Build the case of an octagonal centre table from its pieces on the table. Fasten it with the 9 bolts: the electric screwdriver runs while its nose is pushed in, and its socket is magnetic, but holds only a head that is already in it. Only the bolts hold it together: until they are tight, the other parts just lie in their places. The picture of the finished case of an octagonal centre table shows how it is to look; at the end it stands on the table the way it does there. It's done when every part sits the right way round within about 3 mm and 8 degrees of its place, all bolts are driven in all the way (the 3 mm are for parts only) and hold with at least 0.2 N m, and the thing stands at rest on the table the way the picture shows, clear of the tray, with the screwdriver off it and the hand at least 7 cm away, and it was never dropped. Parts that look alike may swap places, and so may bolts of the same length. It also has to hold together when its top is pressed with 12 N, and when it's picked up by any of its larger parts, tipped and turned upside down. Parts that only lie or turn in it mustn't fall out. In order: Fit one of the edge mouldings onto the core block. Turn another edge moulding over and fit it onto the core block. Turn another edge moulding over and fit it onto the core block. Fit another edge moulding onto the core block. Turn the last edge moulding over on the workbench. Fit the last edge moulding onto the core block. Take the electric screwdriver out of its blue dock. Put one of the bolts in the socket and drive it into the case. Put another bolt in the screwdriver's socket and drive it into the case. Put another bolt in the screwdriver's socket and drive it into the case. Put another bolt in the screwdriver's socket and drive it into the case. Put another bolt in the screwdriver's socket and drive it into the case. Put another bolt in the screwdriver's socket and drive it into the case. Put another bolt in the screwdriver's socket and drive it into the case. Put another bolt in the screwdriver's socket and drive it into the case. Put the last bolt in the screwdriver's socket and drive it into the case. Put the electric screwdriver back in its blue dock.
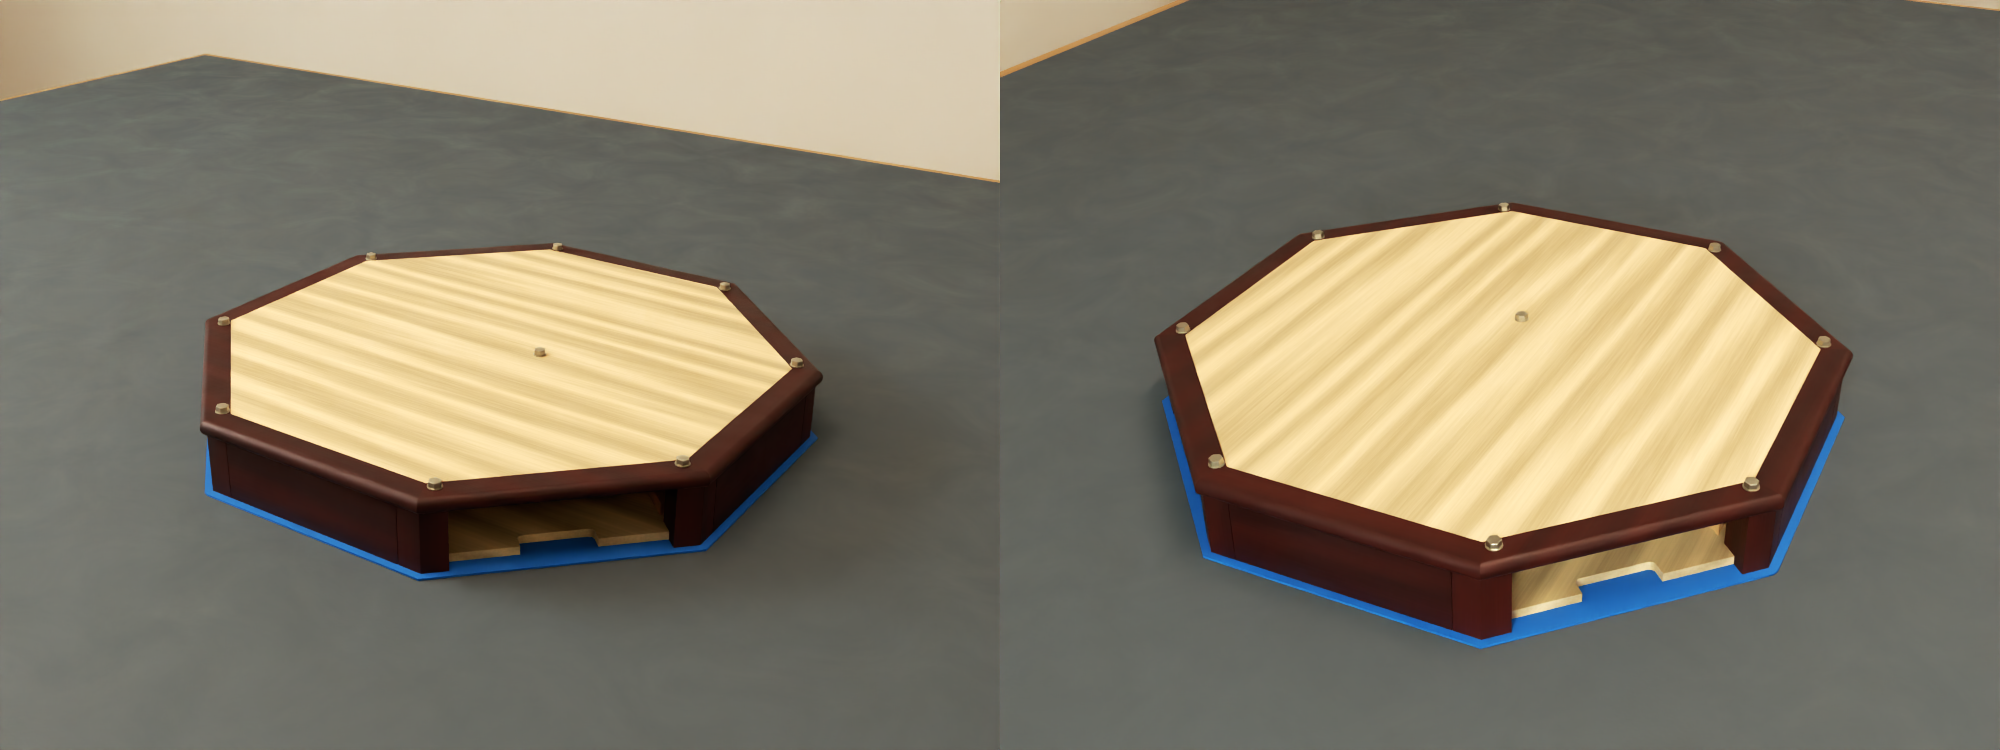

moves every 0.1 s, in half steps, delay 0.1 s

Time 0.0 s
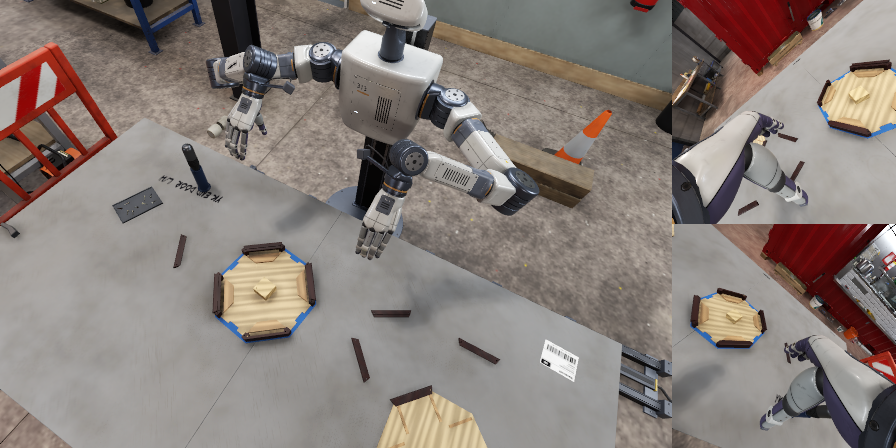C557 R444684434501600501451502413096t515488623i521606624m504606625r487607622l472604602e410680510 L527691360501600500548500588096t515512623i521394624m504394625r487393622l472396602e618670384

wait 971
L500502500502500501500
L500504500504498505500
L500508500506496509500
L501514498510494514500
L501518498513490520500
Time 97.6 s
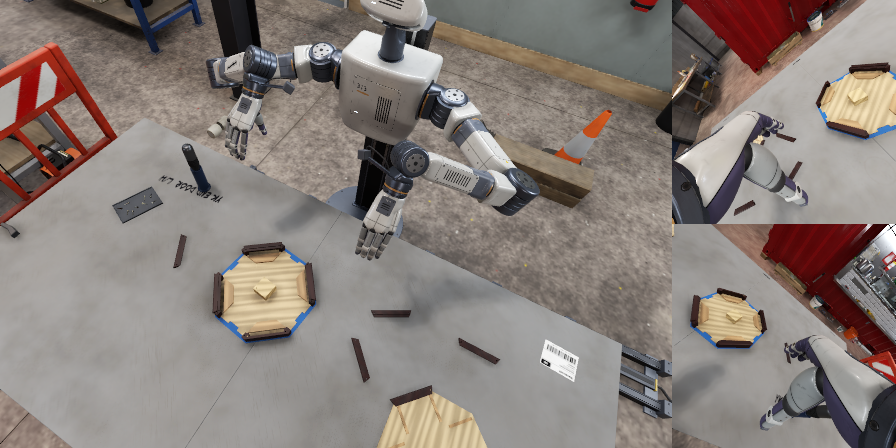C557 R444684434501600501451502413096t515488623i521606624m504606625r487607622l472604602e410680510 L527691361498600502547499588096t515512623i521394624m504394625r487393622l472396602e619671384

L502520497517488525500
L504520498520486528500e532534514
L505520496522482531500
L508522496525480535500
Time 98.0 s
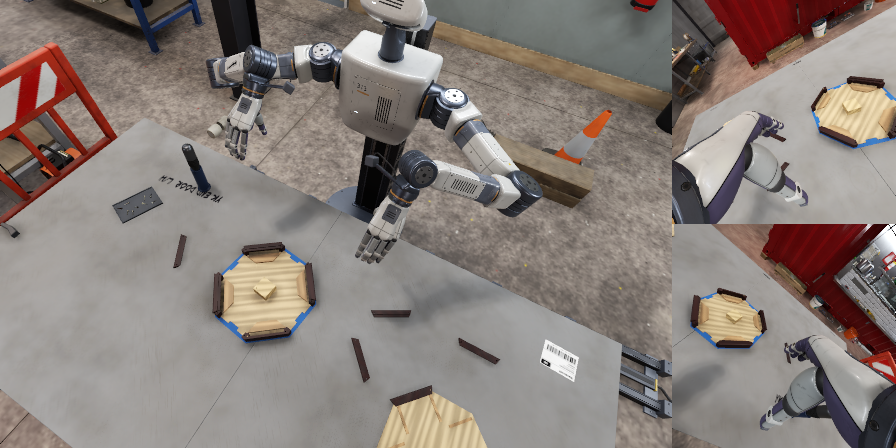C557 R444684434501600501451502413096t515488623i521606624m504606625r487607622l472604602e410680510 L527695360482598512541496591096t515512623i521394624m504394625r487393622l472396602e625676386

L512520493527476539500e547538526
L518516490530474541500
L522512488531470544500
L527506484533466545500e559526541
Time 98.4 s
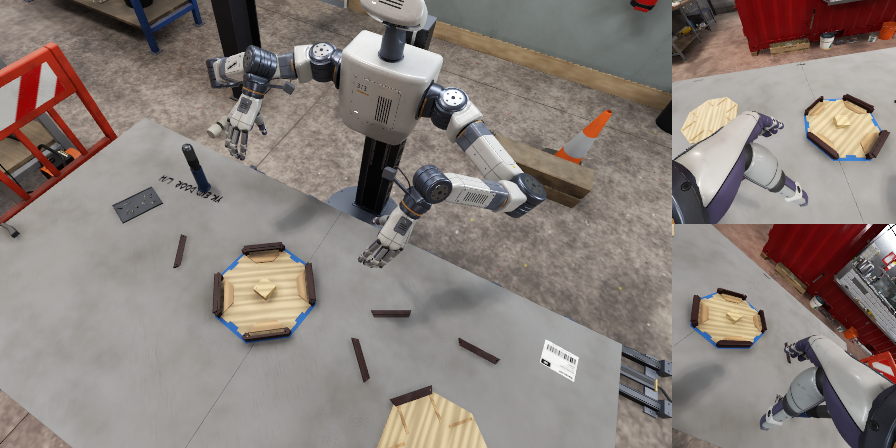C557 R444685434501600501451502413096t515488623i521606624m504606625r487607622l472604602e410680510 L527698360455586524528488595096t515512623i521394624m504394625r487393622l472396602e634683391

L532502485534464546500
L538498482536464547500e563516551
L545492479535462549500
L549486477533462548500e562496555
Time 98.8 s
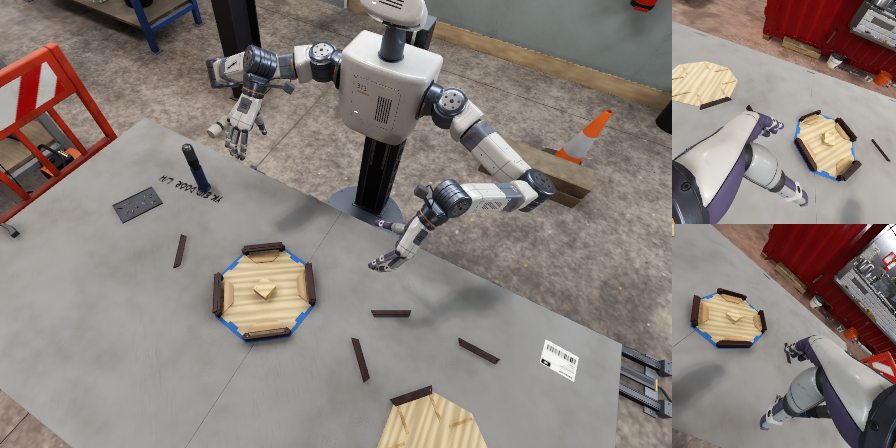C557 R444684434501600501451502413096t515488623i521606624m504606625r487607622l472604602e410680510 L532697357425561527511472595096t515512623i521394624m504394625r487393622l472396602e646687399

L553478477533462548500
L553470477533464548500e553476554
L552464479531464547500
L549460480531466547500e543456547
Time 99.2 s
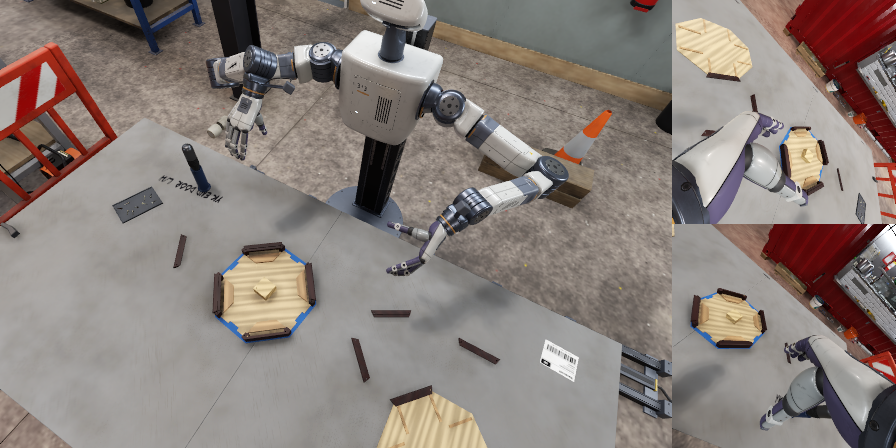C557 R444684434501600501451502413096t515488623i521606624m504606625r487607622l472604602e410680510 L541691351405527515500452588096t515512623i521394624m504394625r487393622l472396602e658684410

L544456484530470546500
L535452487528476545500
L525448490526478544500e519430526
Re500498500 L515450495526482544500e510428518
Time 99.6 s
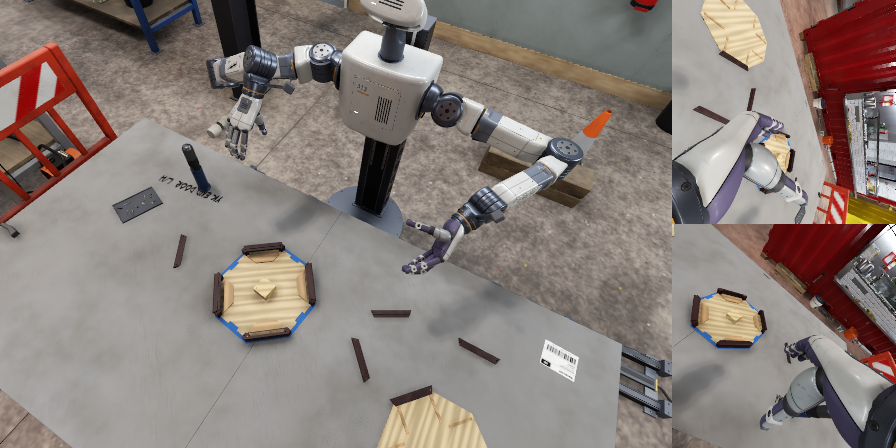C557 R444684434501600501451502413096t515488623i521606624m504606625r487607622l472604602e410680510 L550681347400494496501435576096t515512623i521394624m504394625r487393622l472396602e665674419

L503450499526486544500e500422512
L490448501528492545500e490420501
L480422494525494550500
L476408489519498551500e473422487
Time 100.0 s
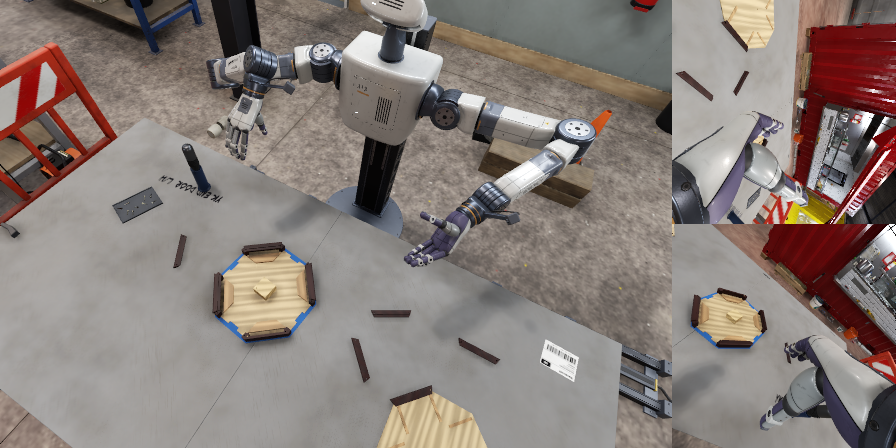C557 R444684434501600501451502413096t515488623i521606624m504606625r487607622l472604602e410681510 L552669345407467483515424563096t515512623i521394624m504394625r487393622l472396602e665659421

L467400495518504553500e464434481
L455396504518512553500e459440475
L443396510520518554500e453440469
L436410520520522549500
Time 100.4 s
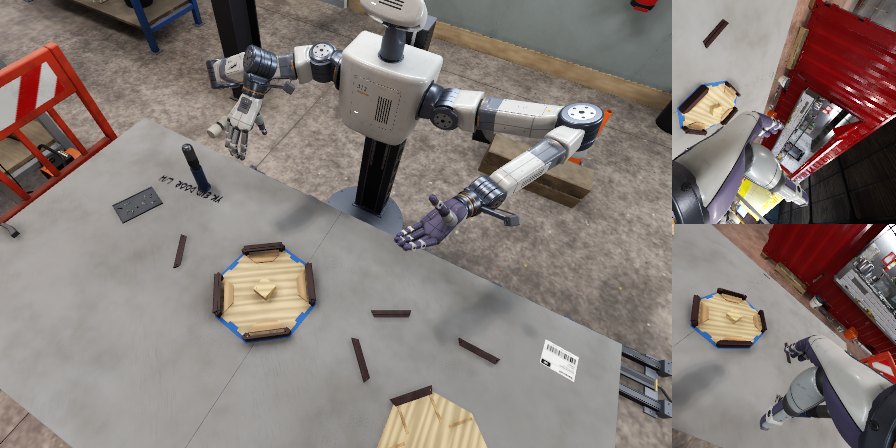C557 R444684434501600501451502413096t515488623i521606624m504606625r487607622l472604602e410681510 L546648344424439478543427552096t515512623i521394624m504394625r487393622l472396602e658644418

L434422528521528548500e448458466
L433434533522532543500
L436444535521532538500
L441452535520532535500
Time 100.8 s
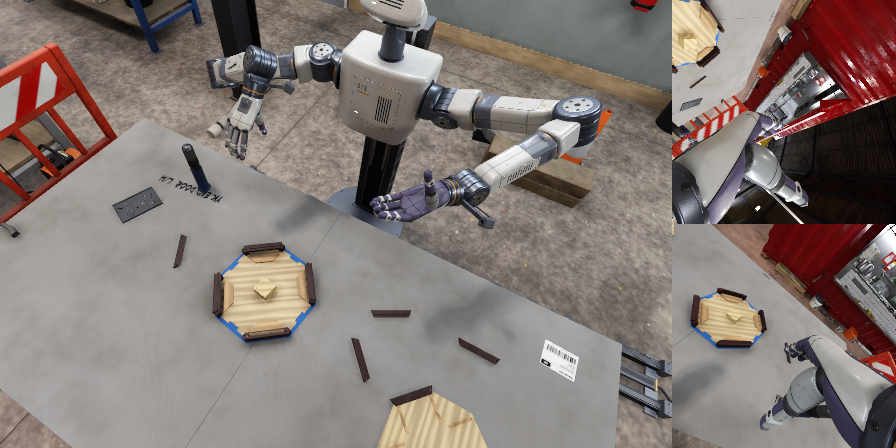C557 R444684434501600501451502413096t515488623i521606624m504606625r487607622l472604602e410680510 L534631349443421479573439531096t515512623i521394624m504394625r487393622l472396602e648635411

L446460534520532532500
L453470531520530528500
L460476529518528524500
L466482526514524519500
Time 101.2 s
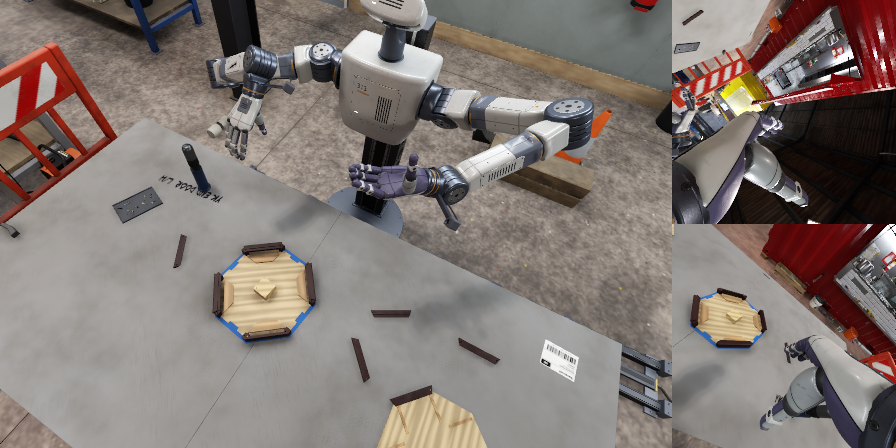C557 R444684434501600501451502413096t515488623i521606624m504606625r487607622l472604602e410680510 L523622356457412478589455506096t515512623i521394624m504394625r487393622l472396602e639633405

L475486520510518514500
L481490514508512510500
L490494508506508506500
hold
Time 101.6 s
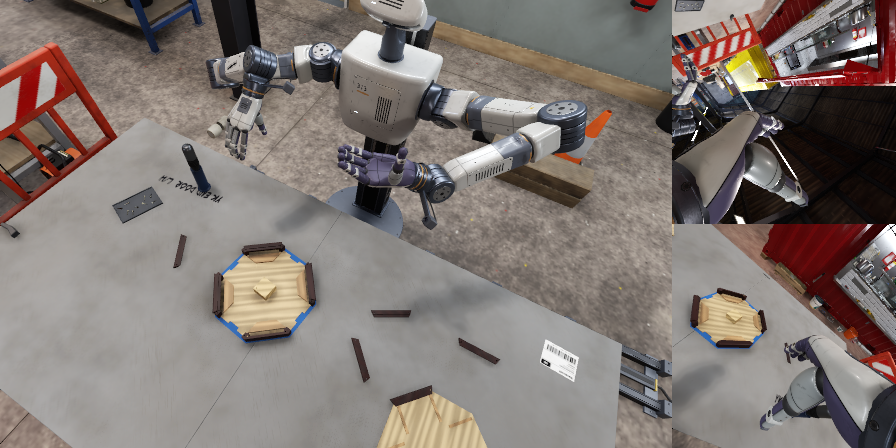C557 R444684434501600501451502413096t515488623i521606624m504606625r487607622l472604602e410680510 L518619360464410476593465491096t515512623i521394624m504394625r487393622l472396602e634632402

hold
hold
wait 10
L504500498
L513500492503496502500
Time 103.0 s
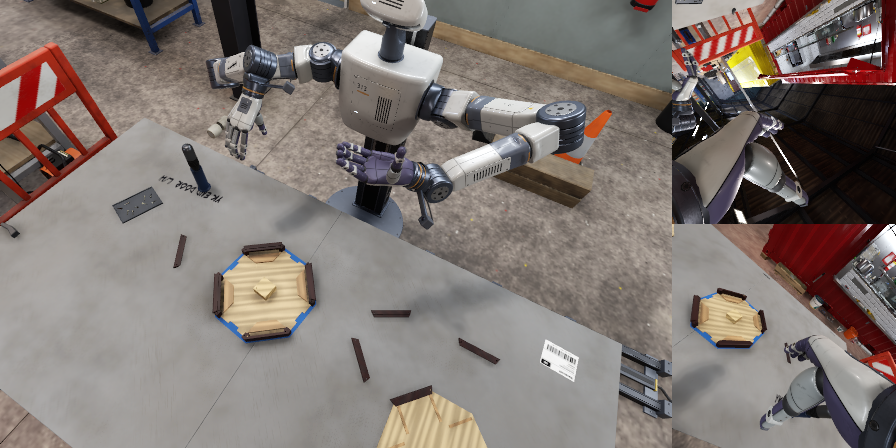C557 R444684434501600501451502413096t515488623i521606624m504606625r487607622l472604602e410680510 L518619361464410475593466489096t515512623i521394624m504394625r487393622l472396602e633632401

L526502481507490504500e516504508
L543504471508484505500
L561506461513478506500
L577512452518474509500e546522521
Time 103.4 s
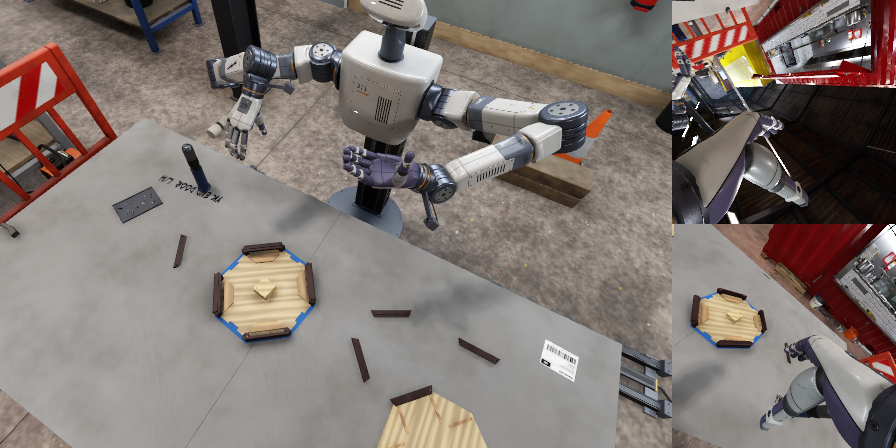C557 R444684434501600501451502413096t515488623i521606624m504606625r487607622l472604602e410681510 L523619357468410470595468493096t515512623i521394624m504394625r487393622l472396602e636633403

L593522446523470513500
L604534444527466513500
L612548446534464513500e563548532
L617564450541464515500
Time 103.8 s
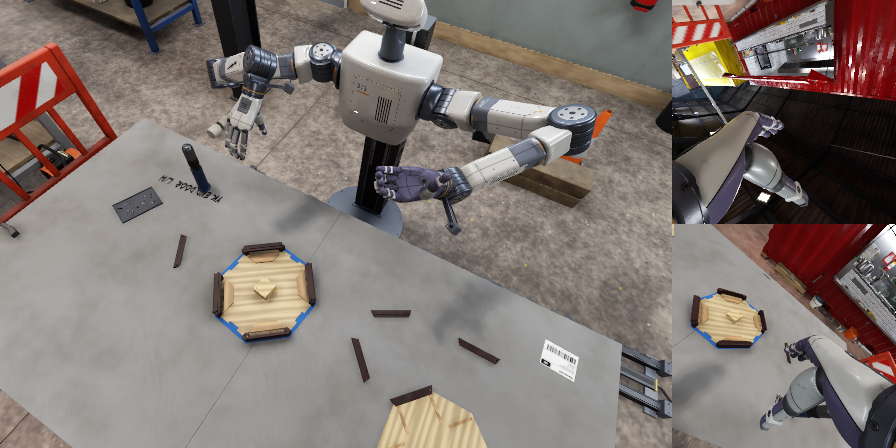C557 R444684434501600501451502413096t515488623i521606624m504606625r487607622l472604602e410681510 L541623346482414452596475508096t515512623i521394624m504394625r487393622l472396602e647639407

L614582458545466515500
L606604466551470517500
L588618479556476517500
L563620491559484520500
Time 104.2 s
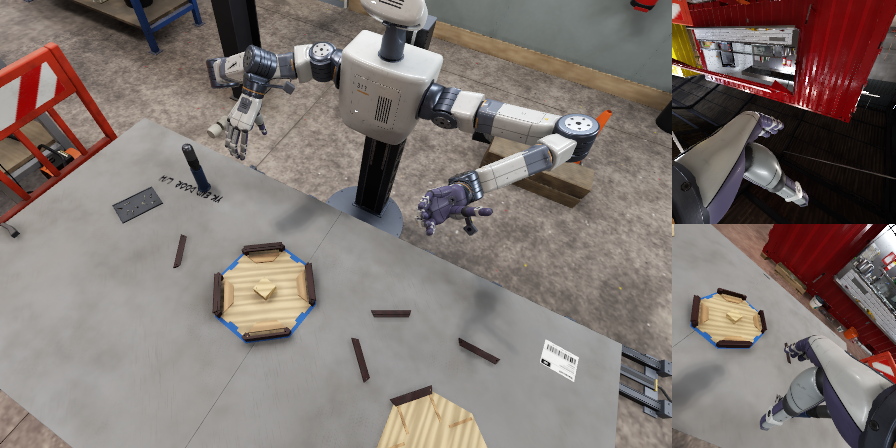C557 R444684434501600501451502413096t515488623i521606624m504606625r487607622l472604602e410680510 L565640336504432427595480524096t515512623i521394624m504394625r487393622l472396602e659653414

L539612502563494524500
L516594508563502534500
L498574511564508542500
L485554512564512549500e502540504
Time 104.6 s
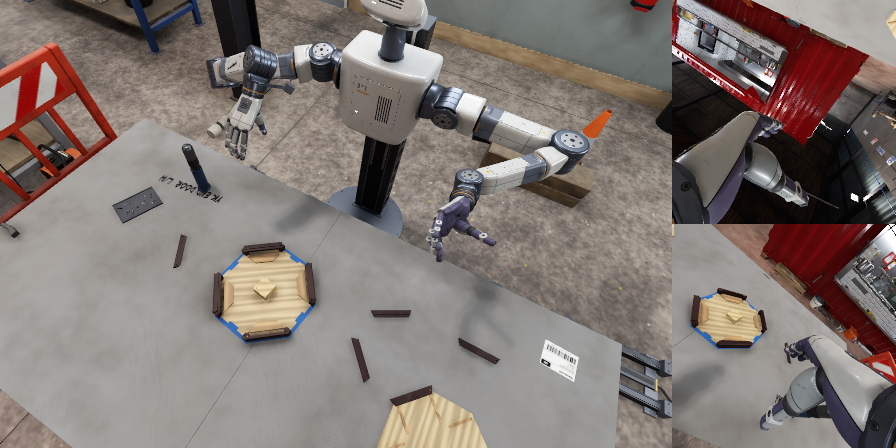C557 R444684434501600501451502413096t515488623i521606624m504606625r487607622l472604602e410680510 L574664335516469406597486522096t515512623i521394624m504394625r487393622l472396602e665670419

Re500500500 L482540512562510555500e499544502
L486538510563504561500
L500542500569492567500e490552493
L521570490578474570500e481580490
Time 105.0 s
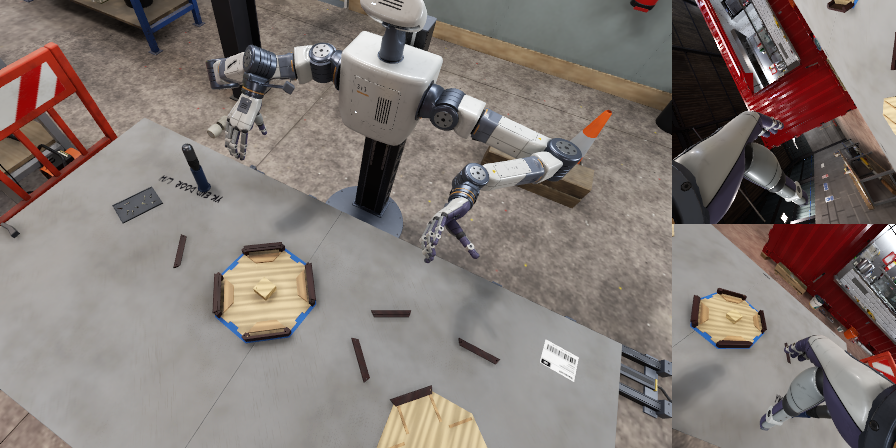C557 R444684434501600501451501413096t515488623i521606624m504606625r487607622l472604602e410680510 L571676337513516402598514515096t515512623i521394624m504394625r487393622l472396602e665677420

L531582482582460568500e470588480
L526592486581454555500e462576475
L512592500577458546500
L495580516570464536500e452556468
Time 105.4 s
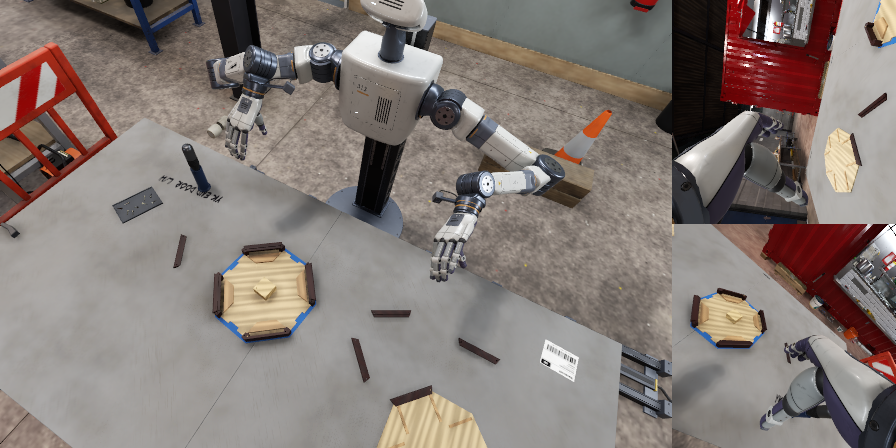C557 R444685434501600501451502413096t515488623i521606624m504606625r487607622l472604602e410681510 L576694336513570430577538551096t515512623i521394624m504394625r487393622l472396602e660693416

L481570526563470527500
L473556530558476521500
L470542531549482516500
L470532531543488511500
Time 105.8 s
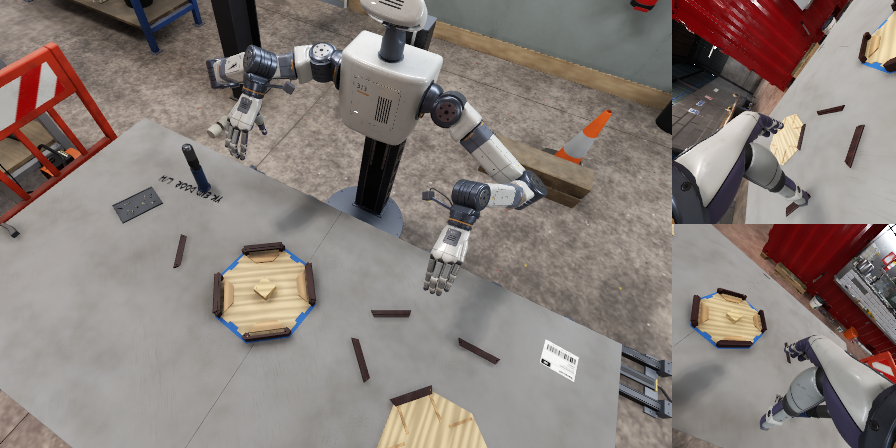C557 R444684434501600501451502413096t515488623i521606624m504606625r487607622l472604602e410681510 L572709342506595470556522580096t515512623i521394624m504394625r487393622l472396602e651703410

L473522530535492509500
L477516523527494506500
L483510518518496502500
L491504511511498502500
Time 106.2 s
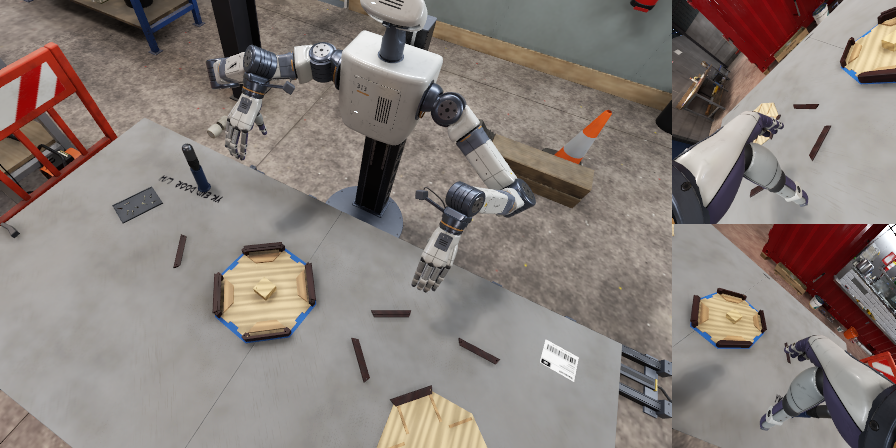C557 R444684434501600501451502413096t515488623i521606624m504606625r487607622l472604602e410681510 L567715349501600495549504587096t515512623i521394624m504394625r487393622l472396602e644707406

L497502505504498501500
hold
hold
hold
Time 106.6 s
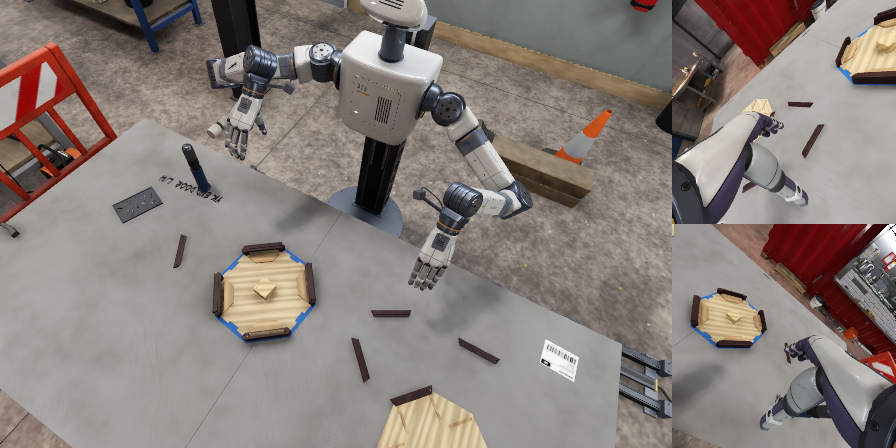C557 R444684434501600501451502413096t515488623i521606624m504606625r487607622l472604602e410681510 L565716351500600500548500588096t515512623i521394624m504394625r487393622l472396602e642707405

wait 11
R500500500499502497500
R499502497494504494500
R499502494492506487500
R498504492488510482500
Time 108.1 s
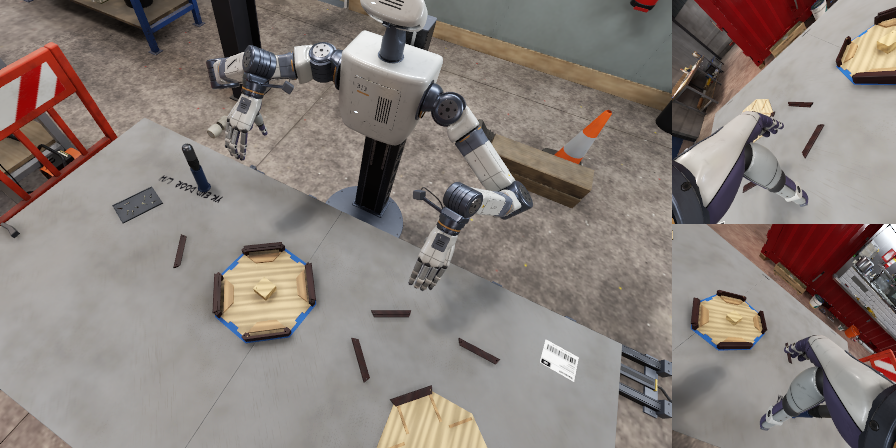C557 R444685434504600499450501414096t515488623i521606624m504606625r487607622l472604602e410681511 L565716351500600500548500588096t515512623i521394624m504394625r487393622l472396602e642707405

R498502489485514478500
R495502485481518474500
R494500484479520467500
R491498485475524462500
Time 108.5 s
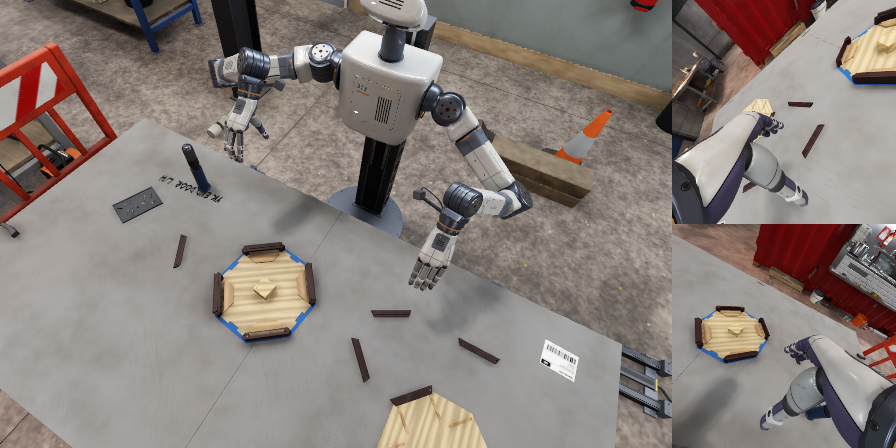C557 R444685431519597488441501419096t515488623i521606624m504606625r487607622l472604602e410683515 L565716351500600500548500588096t515512623i521394624m504394625r487393622l472396602e642707405

R487492484472528455500
R483486486470532451500e507520555
R478480486468532450500 Le496504499
R474476488466534449500
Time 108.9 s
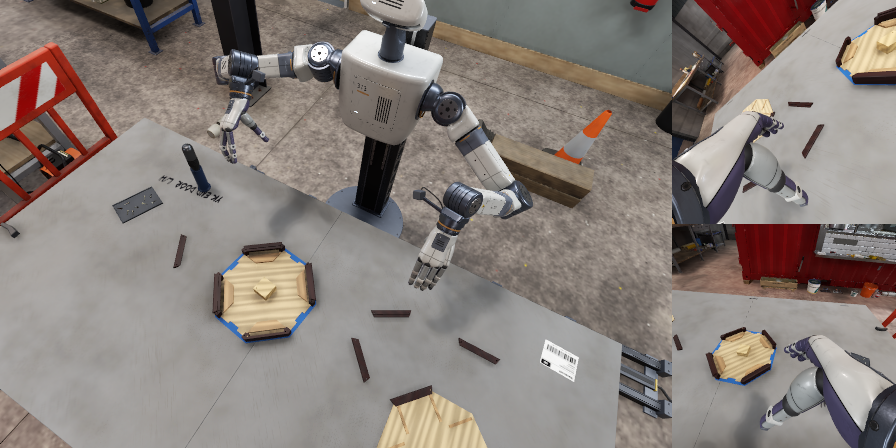C557 R442682427542583464428507431096t515488623i521606624m504606625r487607622l472604602e411687525 L565715351500600500548500588096t515512623i521394624m504394625r487393622l472396602e642707405

R468468491464534445500
R466458494464534443500
R463452498464534443500
R464444500463532440500
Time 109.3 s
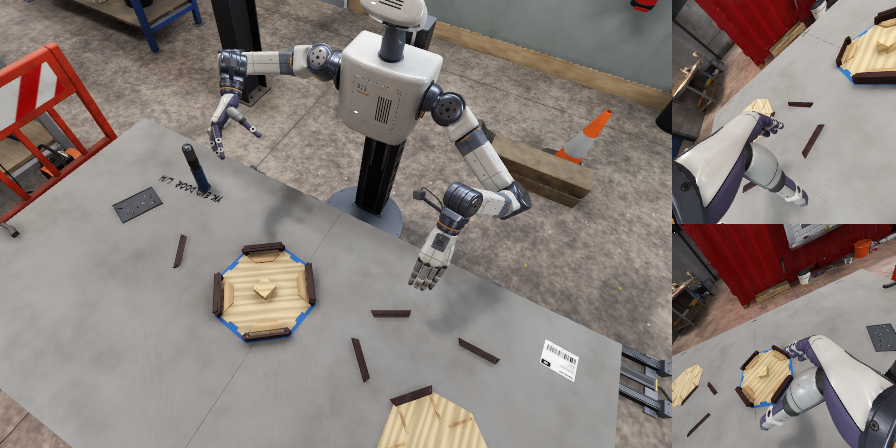C557 R437675425556552436419521446096t515488623i521606624m504606625r487607622l472604602e413688537 L565715351500600500548500588096t515512623i521394624m504394625r487393622l472396602e642708405

R466438501461528439500
R469432504460522440500e513462556
R475426505462518441500e513454549 Le498500499
R482422505462512441500e511448541
